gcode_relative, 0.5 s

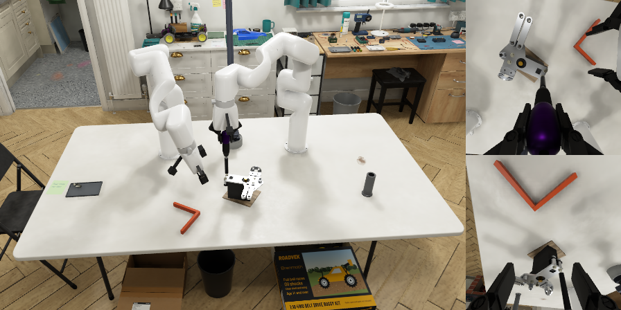R 497 -160 955, -10 27 -96, -94 -35 0, 80. L 397 -50 1063, 2 -1 -100, 13 -99 1, 35. Camera 1769 -90 1938, -82 4 -58, 6 100 -2

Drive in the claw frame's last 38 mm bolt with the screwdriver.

T2 G91 G1 X0.0 Y-0.1 Z-7.2 A0.1 B0.1 C1.7 S0.0
